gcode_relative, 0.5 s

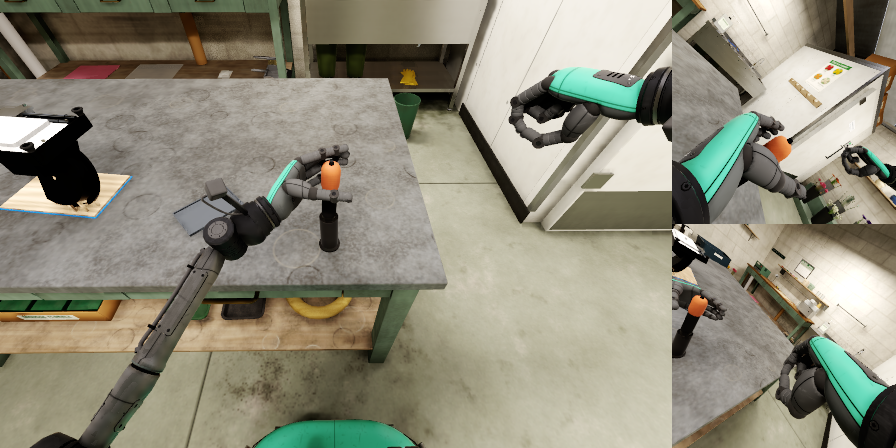R 518 -288 285, 34 24 -91, 75 52 42, 0, tips 17 41 106, 20 52 107, 7 45 64, -10 42 58, -21 41 52. L 515 -19 212, 0 -99 12, -99 -1 -12, 93, tips 15 6 125, 21 -102 125, 4 -103 125, -12 -102 122, -27 -99 105. Base. Camera 137 -2 530, 64 -1 -77, -1 -100 0

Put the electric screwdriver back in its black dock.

T2 G91 G1 X2.0 Y64.9 Z-7.5 A0.0 B0.0 C0.0 S94.6
